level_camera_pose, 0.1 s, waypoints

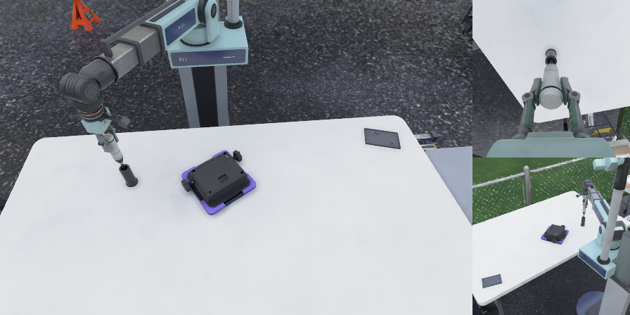R -420 708 603, 0 100 0, -17 0 -99, 34. Base. Camera 949, 0 79 61, 100 0 0
R395677401500600500483500401034 B500500500

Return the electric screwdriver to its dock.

R395682401500600500483500401023
